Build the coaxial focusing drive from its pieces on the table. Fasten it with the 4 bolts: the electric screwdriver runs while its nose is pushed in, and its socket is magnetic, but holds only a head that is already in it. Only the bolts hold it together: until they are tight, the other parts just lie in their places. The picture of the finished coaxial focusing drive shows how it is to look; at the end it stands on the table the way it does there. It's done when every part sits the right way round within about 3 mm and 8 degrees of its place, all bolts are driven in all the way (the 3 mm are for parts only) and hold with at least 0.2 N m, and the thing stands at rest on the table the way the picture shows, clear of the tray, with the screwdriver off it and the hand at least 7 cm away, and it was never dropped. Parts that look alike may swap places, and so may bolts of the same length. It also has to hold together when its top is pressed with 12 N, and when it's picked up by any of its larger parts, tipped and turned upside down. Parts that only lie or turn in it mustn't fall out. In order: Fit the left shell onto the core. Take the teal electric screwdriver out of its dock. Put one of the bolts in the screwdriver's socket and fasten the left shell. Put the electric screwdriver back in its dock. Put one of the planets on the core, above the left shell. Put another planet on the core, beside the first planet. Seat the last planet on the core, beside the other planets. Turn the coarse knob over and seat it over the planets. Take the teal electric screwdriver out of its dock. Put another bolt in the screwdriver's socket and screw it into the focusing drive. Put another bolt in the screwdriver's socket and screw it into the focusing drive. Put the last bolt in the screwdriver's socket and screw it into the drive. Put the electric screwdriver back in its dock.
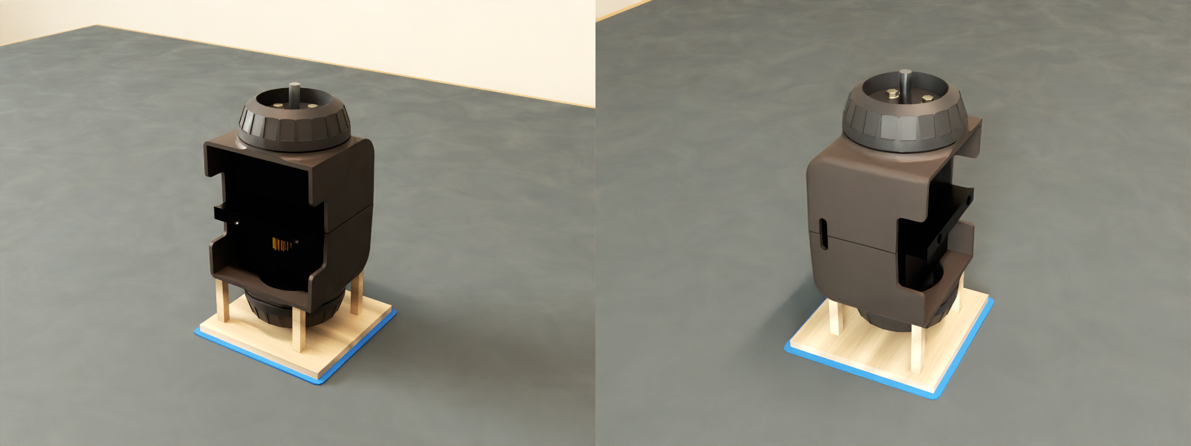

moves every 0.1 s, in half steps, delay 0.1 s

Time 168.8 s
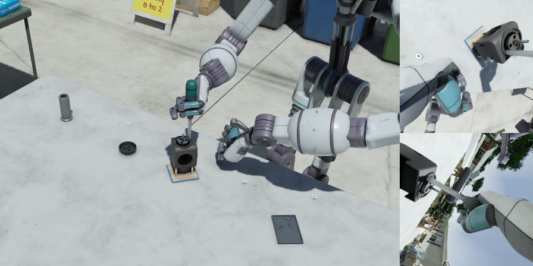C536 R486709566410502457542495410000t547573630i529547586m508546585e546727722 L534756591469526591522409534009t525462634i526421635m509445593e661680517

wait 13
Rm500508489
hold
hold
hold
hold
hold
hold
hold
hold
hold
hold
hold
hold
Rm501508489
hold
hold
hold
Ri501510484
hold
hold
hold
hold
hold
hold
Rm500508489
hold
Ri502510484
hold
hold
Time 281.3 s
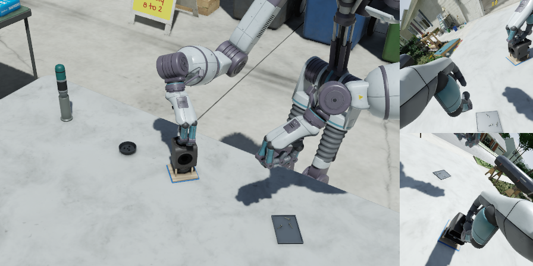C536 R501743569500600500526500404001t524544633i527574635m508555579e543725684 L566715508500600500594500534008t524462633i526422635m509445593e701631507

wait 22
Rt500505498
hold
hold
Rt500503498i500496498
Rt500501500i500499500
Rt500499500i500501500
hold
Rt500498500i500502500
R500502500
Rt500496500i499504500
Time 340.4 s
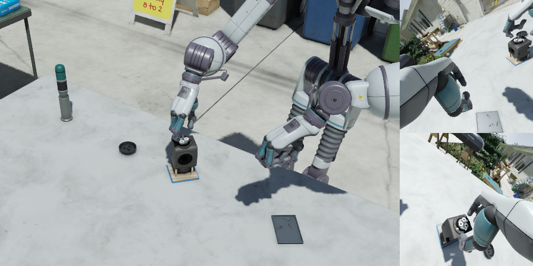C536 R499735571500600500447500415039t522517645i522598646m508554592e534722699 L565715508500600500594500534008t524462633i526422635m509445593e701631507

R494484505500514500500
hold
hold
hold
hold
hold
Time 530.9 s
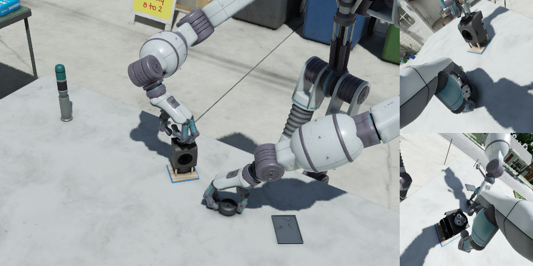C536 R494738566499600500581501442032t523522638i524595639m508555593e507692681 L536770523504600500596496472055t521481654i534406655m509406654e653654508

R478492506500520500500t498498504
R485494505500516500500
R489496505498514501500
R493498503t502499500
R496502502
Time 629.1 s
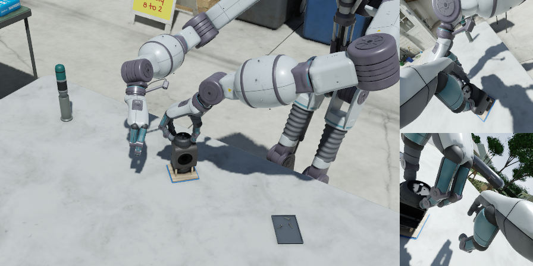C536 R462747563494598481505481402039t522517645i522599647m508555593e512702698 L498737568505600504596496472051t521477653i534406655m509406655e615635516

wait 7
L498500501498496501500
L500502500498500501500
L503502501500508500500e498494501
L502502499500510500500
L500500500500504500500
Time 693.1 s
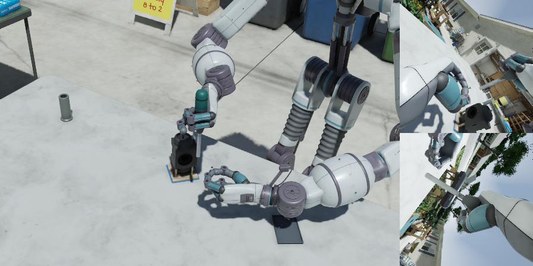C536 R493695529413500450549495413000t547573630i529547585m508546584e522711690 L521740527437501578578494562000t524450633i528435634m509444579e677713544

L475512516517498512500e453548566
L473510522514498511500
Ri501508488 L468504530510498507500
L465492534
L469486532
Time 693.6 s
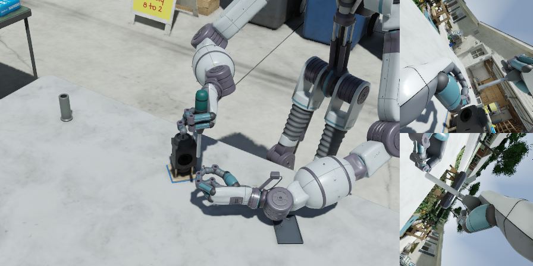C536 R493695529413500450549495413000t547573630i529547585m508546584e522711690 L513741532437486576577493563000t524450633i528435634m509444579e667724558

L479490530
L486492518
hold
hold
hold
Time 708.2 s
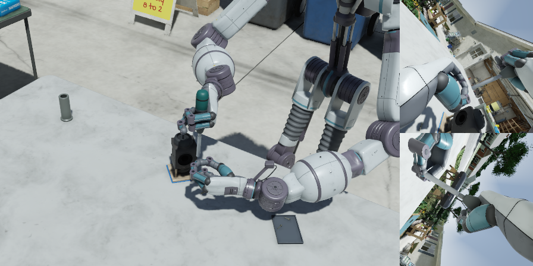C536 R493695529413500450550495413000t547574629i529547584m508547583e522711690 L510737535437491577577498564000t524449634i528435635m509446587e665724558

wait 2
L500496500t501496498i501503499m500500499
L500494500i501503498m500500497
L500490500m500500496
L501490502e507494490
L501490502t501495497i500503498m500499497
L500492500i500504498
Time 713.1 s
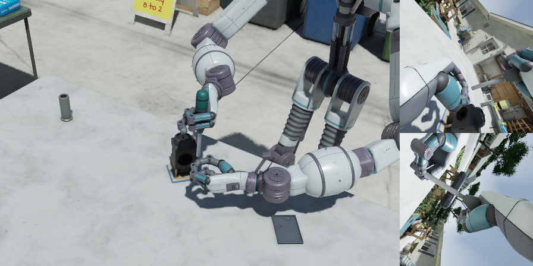C536 R493695529413500450550495413000t547574629i529548584m507547583e522711690 L510737536435499576575483564000t524449634i528435635m509446587e672716547

Rm500508490
hold
hold
hold
Lm500500501
Ri501508488
hold
hold
hold
Rm501508490
hold
hold
hold
Rm500508490
hold
hold
hold
hold
hold
hold
hold
hold
hold
hold
hold
hold
hold
hold
Rm499508490
hold
hold
Rm500508490
hold
hold
hold
hold
hold
hold
hold
hold
Rm501508490
hold
hold
Rm500508490
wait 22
Rm499508490
hold
hold
Rm500508490
hold
hold
hold
hold
hold
hold
hold
Rm501508490
hold
hold
Ri501507488
hold
Rm500508490
hold
hold
hold
hold
hold
hold
hold
hold
hold
hold
hold
Ri501508488
Rm499508490
hold
hold
hold
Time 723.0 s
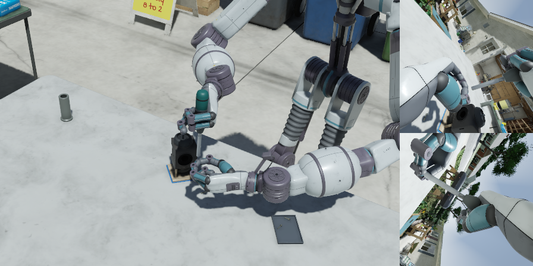C536 R493695529413500450550495413000t547574629i529547584m508547583e522711690 L510737536435499576575483564000t524449634i528435635m509446588e672716547

Rm500508490
hold
hold
hold
hold
hold
Rm501508490
hold
hold
hold
hold
Rm500508490
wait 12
Rm499508490
Ri501508489
hold
Rm500508490
hold
hold
R493496512 L510502489t501500499i500499500
R481492531501502497500 L527508472t500504499i499495500m499500502
R466484555 L536518459496502500500t500509500i499491500m499500504e516492492
R456478576504504498500 L531524457488502497500t500509500i499491500m500500503
R447476589504504498500e457458584 L518522463475504494500m500500503
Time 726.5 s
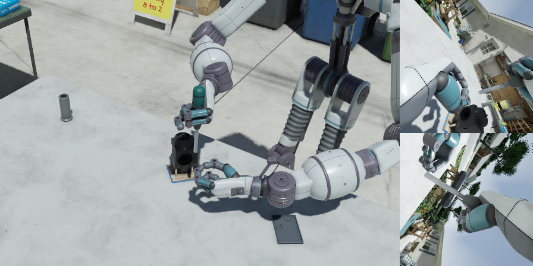C536 R490694534413501451549495413000t547574629i529548584m507547583e519710696 L515739531435500576575483564000t524453633i527430635m508446590e674716546

R445476594504504498500 L506516475467506491500
R447476591502504499500m501508490 L498514486463508491500
R452478586504506498500 L493512490461508492500
R455482583 L491514491460508490500
R453478584502504499500 L489510490460508490500
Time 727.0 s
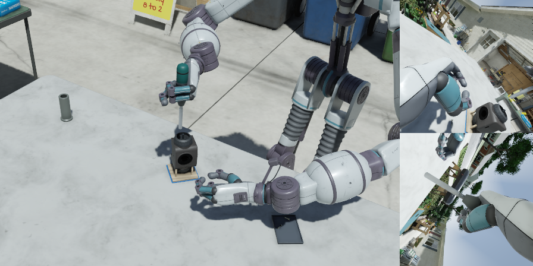C536 R477689557411501454546497411000t547574629i529548584m508547583e512700717 L516745525440524576578496563003t524459633i527425635m508446593e673710540

R454480586502504499500 L489512490460508490500
R456480589503506496500 L491514491460508490500
R460482580m500508490e487448577 L491514491461508492500
R466482564502504499500 L491514491461508492500e488460466
R477490540 L491516491460508490500
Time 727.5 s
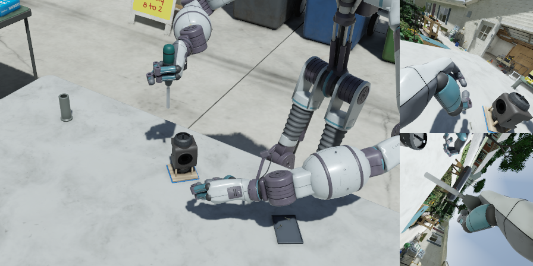C536 R466684578410503457543498410000t547574629i529548584m508547583e509690738 L514749522448554566582510556003t524459633i527425635m508446593e671702532

R490496516 L490518489460508490500
L491516491460508490500
L491516491461508492500
L490514493461508492500
R501498502501500497500 L489518496460508490500
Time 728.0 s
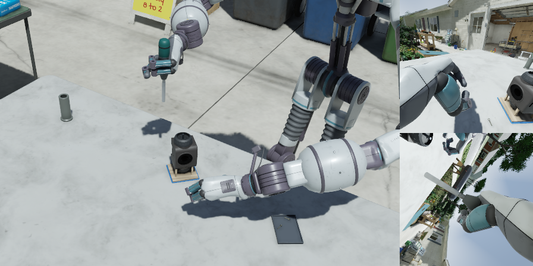C536 R463683583409502458542499409000t547574629i529548584m508547583e509687743 L512755518457577547587522544003t524459633i527425635m508446593e667692524

L489516496460506490500
L490516493460506490500
L491518495460508490500
Rm499508490 L492516493461508492500
L492518493461508492500
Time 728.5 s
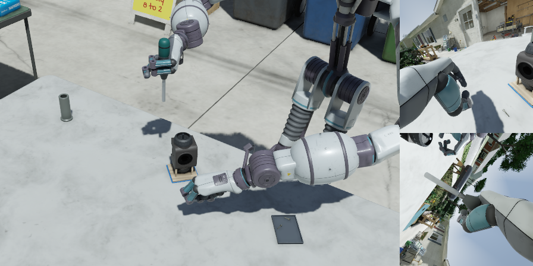C536 R463683583409502458542499409000t547574629i529548584m508547583e509687743 L510760516466592520591527530003t524459633i527425635m508446593e662689522

L490520493460508490500
Rm500508490 L488518497460508490500
L490518498461506492500
L492520497461506492500
L494520496460508490500
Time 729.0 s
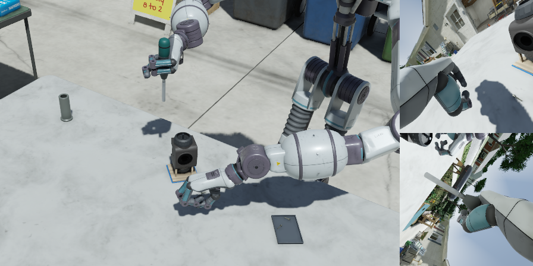C536 R463683583409502458542499409000t547574629i529548584m507547583e509687743 L508765513474596489595528514003t524459633i527425635m508446593e658695527

L493520494460508490500
L494522496461508492500
L495522498464506493500
L495514498471504494500
L496508500482502495500
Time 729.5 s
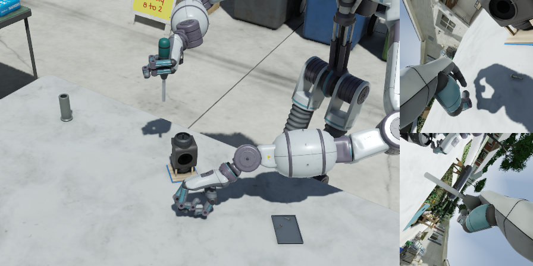C536 R463683583409503458542499409000t547574629i529548584m507547583e509687743 L506770511479589460597523499003t524459633i527425635m508446593e655701532

Rm501508490
hold
hold
Rm500508490
hold
hold
hold
hold
hold
hold
hold
Ri501508488
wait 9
Rm499508490
hold
hold
Rm500508490
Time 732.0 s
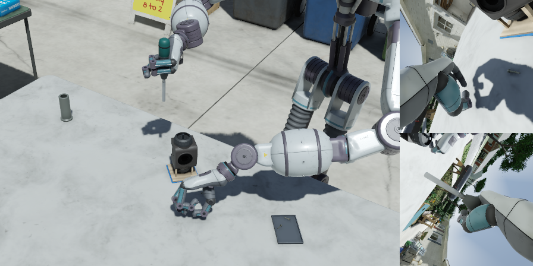C536 R463683583409502458542499409000t547574629i529548584m508547583e509687743 L506771510481586453598520497003t524459633i527425635m508446593e653702534

hold
hold
hold
hold
hold
hold
hold
hold
Rm501508490
hold
hold
Ri501508489m500508490
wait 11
L501498502501496502500
L503492507504488503500
L504486514508478503500e500522520
L504480518511468504500
L505478520511462506500
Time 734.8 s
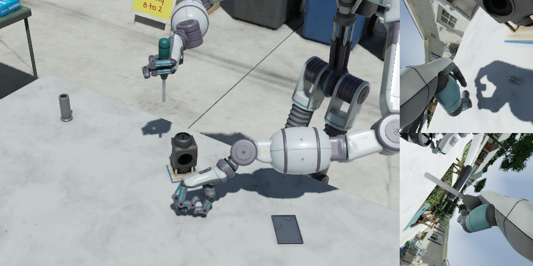C536 R463683583409502458542499409000t547574629i529548584m508547583e509687743 L506769512484588455597522508003t524459633i527425635m508446593e654705536

L505476520511462506500
L507476519511462504500
L507478519511462504500e481526535
Rm499508490 L507484521511462504500
L507488521511462504500
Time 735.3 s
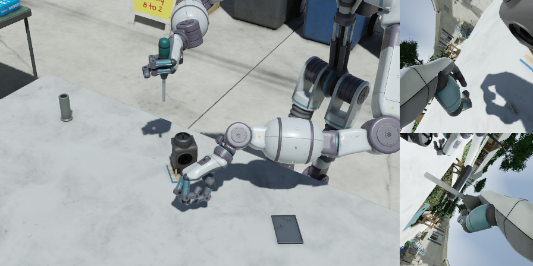C536 R463683583409502458542499409000t547574629i529548584m508547583e509687743 L508764517493592461588524541003t524459633i527425635m508446593e651713545

L508496523511462504500
L506496522511462506500
L506496522511460506500e469522539
Rm500508490 L505498520512462503500
L507498519512462503500
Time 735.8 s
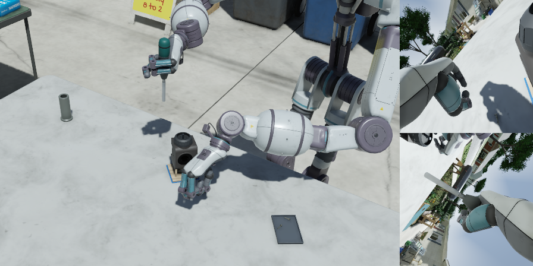C536 R463683583409502458542499409000t547574629i529548584m507547583e509687743 L511763523500596471568521570003t524459633i527425635m508446593e646719555

L507498519512462503500
L507498519511462504500
L507500521511462504500
Rm501508491 L509500520511462504500
L509500520512462503500
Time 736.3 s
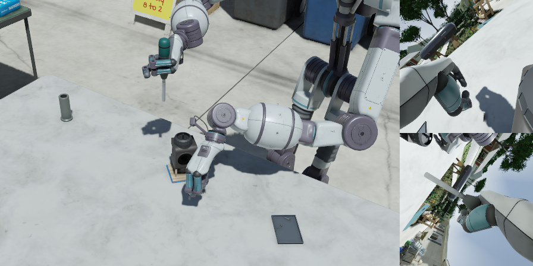C536 R463683583409502458542499409000t547574629i529548584m507547583e508687743 L513762528503598483541514590003t524459633i527425635m508446593e638724565

L510498517512462503500
L511500519512462503500e467504533
Rm500508490 L508502518512462503500
L508500516512462503500
L508500518512462503500
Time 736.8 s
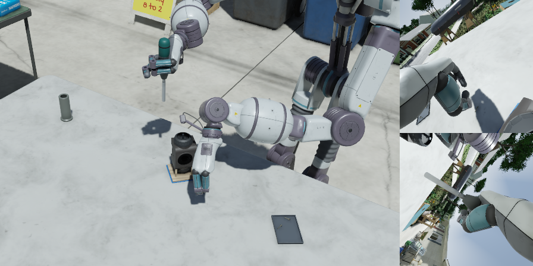C536 R463682583409502458542499409000t547574629i529548584m508547583e509687743 L515762533503600495509504600003t524459633i527425635m508446593e631726575

L508500518511462504500
L508500518511462504500
L507502521512462503500
L507502521512462503500e470498530
L507502519512464503500
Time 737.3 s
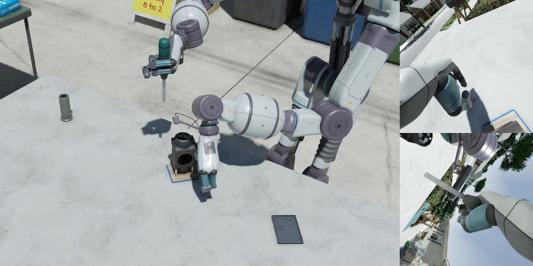C536 R463683583409502458542499409000t547574629i529548584m508547583e509687743 L517763538498600507475493597003t524459633i527425635m508446593e623727584

L508506516511466504500e480496518
Ri501507488 L508516516510472502500e489496505
L507526510507482501500e499496494
L504532505
L500524500500498500500
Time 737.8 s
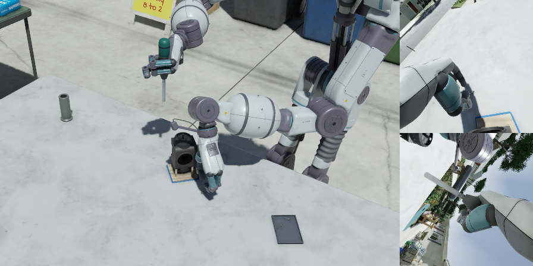C536 R463683584409502458542499409000t547574629i529548584m508547583e509687743 L518766542493599514454485587003t524459633i527425635m508446593e620726588

hold
Rm499508490
hold
hold
hold
Rm500508490
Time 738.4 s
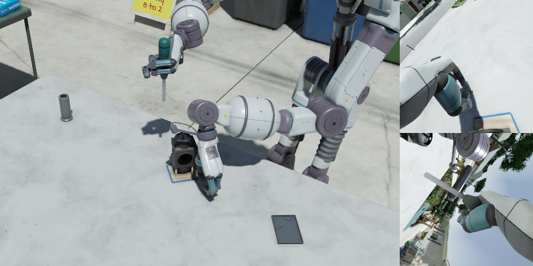C536 R463683583409502458542499409000t547574629i529547584m507547583e509687743 L518769542493599513454485587003t524459633i527425635m508446593e620726588

hold
hold
Ri501508489
hold
hold
hold
Rm501508490
hold
hold
hold
hold
hold
hold
Rm500508490
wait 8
Rm499508491
hold
hold
hold
Rm500508490
hold
hold
hold
hold
hold
Rm501508490
hold
hold
hold
hold
Rm500508490
hold
hold
hold
hold
L500506500
L501522502
L503534501500498500500
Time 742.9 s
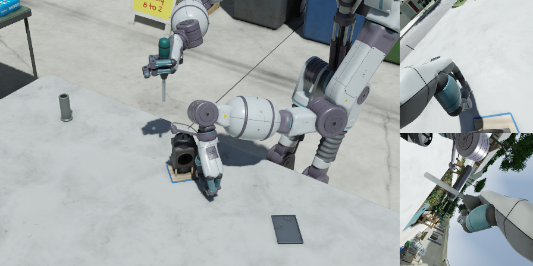C536 R463683583409502458542499409000t547574629i529548584m508547583e509687743 L518770542493599513454485587003t524459633i527425635m508446593e620726588

L503534501
L500524500
L501516502
L501510502
L503504501
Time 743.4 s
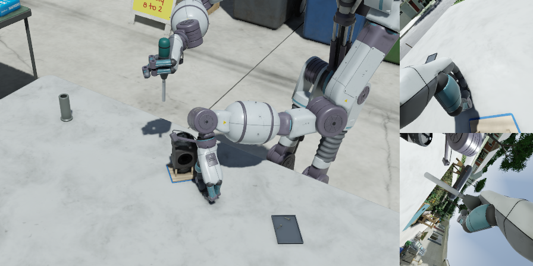C536 R463683583409502458542499409000t547574629i529548584m508547583e509687743 L519776542493599513453485587003t524459633i527425635m508446593e620727589

L502504499
R500500500m499508490 L504504498499500498500
L504504494496500497500i499499501
L507504490495500498500i499499502
Rm500508490 L509502487494500496500
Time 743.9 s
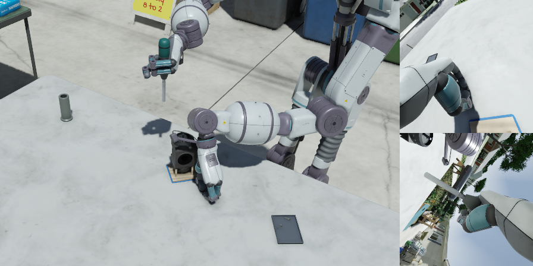C536 R463683584409502458542499409000t547574629i529548584m507547583e509687743 L519777542494599512453487587002t524459633i527427634m508446593e621727589

L510502484494500496500i499497503
L510502484491500495500i499496502
L511504482490500493500i499496502e506498484
L511504482490500493500i499496502
L511504482491500495500
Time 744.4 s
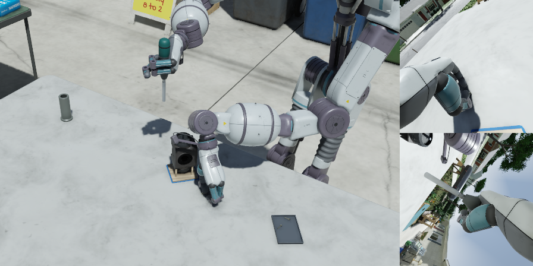C536 R463683584409502458542499409000t547574629i529548584m507547583e509687743 L522777538498600504453495588003t524459633i527425636m508446593e622727587

L508504485494500496500
L508504485496500497500i499497501
L507502488
Rm501508490 L507502490
hold
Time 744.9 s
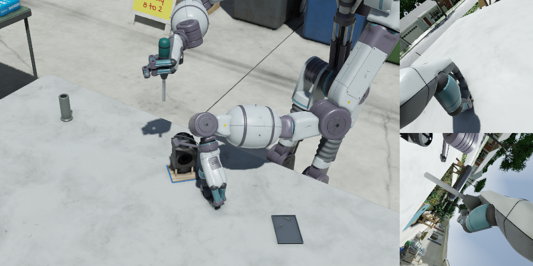C536 R463683584409502458542499409000t547574629i529548584m507547583e509687743 L523777534500600500453500588003t524459633i526425635m508446593e623727585

L499498498
Rm500508490 L498492501
L499482503i499497501
L500474504i500501499
L499466503i500502499
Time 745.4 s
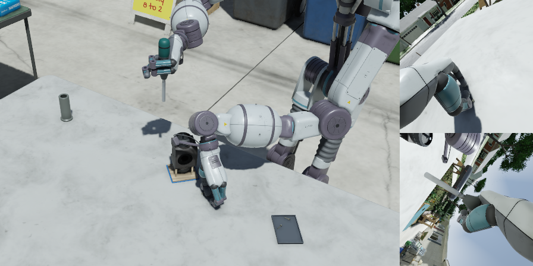C536 R463683583409502458542499409000t547574629i529548584m508547583e509687743 L523774534500600500453500588005t524459633i526422637m508446593e623727585

L499466503
L498474501
L500486500
L500494500
hold
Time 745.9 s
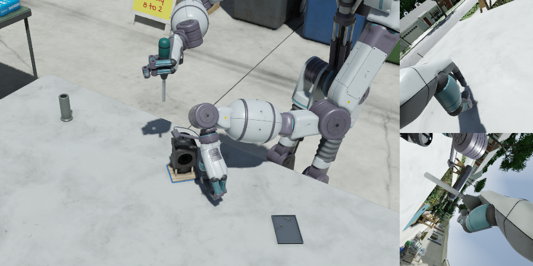C536 R463683583409502458542499409000t547574629i529548584m508547583e509687743 L523768535500600500453500588004t524459633i526424636m508446593e622726584

hold
hold
hold
hold
hold
hold
hold
Ri502508489
hold
hold
hold
Ri501508489
Rm499508490
hold
hold
Rm500508490
hold
hold
hold
hold
Ri501508489
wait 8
Rm501508490
hold
hold
hold
Rm500508490
hold
Ri500508489
hold
hold
Rt499504498
hold
Rm500508490
Ri501507488
hold
hold
hold
hold
L499500503
Ri501508489 L496500511501498502500
L491500519504498503500
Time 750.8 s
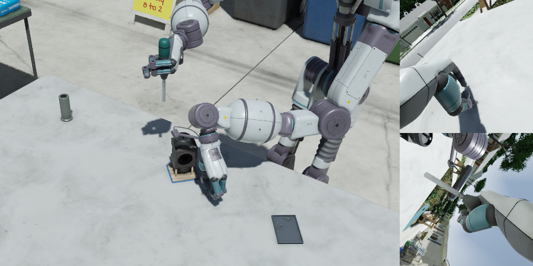C536 R463683583409502458542499409000t547574629i529548584m508547583e509687743 L523768535500600500453500588004t524459633i526424636m508446593e622726584

L491500524505496502500
L491500524505496502500
L489500525506498504500e493500510
L489500525
Ri502507489 L493498514503498501500
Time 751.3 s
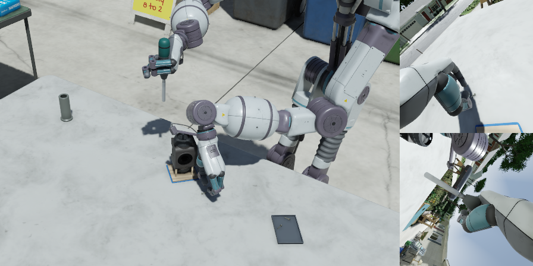C536 R463683583409502458542499409000t547574629i529548584m508547583e509687743 L520768540498600504451495587004t524459633i526424636m508446593e620726588

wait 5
Ri501508489
hold
hold
hold
hold
Rm499508490
hold
hold
Ri501508489
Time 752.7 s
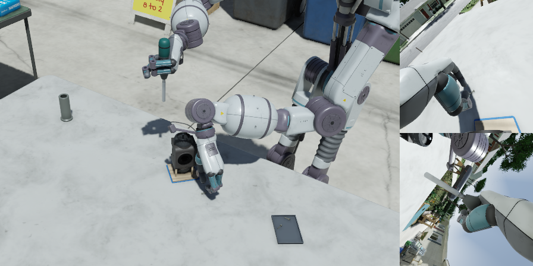C536 R463683583409502458542499409000t548574629i529548584m508547583e509687743 L520768542497600506450494586004t524459633i526424636m508446593e619726588

hold
Rm500508490
hold
hold
hold
hold
Rm500508490
hold
hold
hold
Rm501508490
hold
hold
hold
hold
hold
hold
Rm500508491
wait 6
Rm499508490
hold
hold
Rm500508490
hold
hold
hold
hold
L500502500
Ri500507488 L501516502
L503534501500498500500
L504538503
L501530502
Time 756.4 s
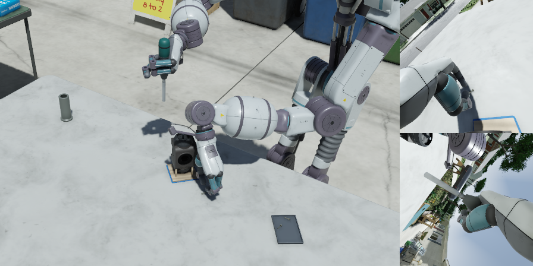C536 R463683583409502458542499409000t547574629i529548584m507547583e509687743 L520771542498600506450494586004t524459633i526424636m508446593e619726589

Ri501508488m501508490 L500518500499500503500
L502514499
L500510500
Rm500508490 L500506500
L498506501i500501500
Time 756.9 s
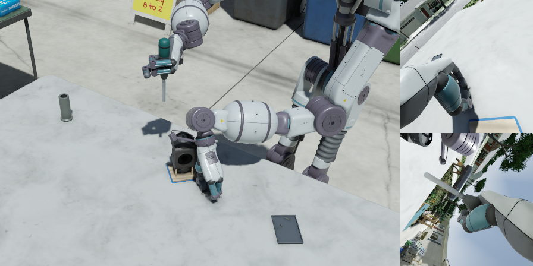C536 R463683583409502458542499409000t547574629i529548584m508547583e509687743 L520777542496600505449494586003t524459633i526424635m508446593e620727590

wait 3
Ri501507489
hold
Li500501501
hold
Ri502508489 L498506501502500499500
hold
hold
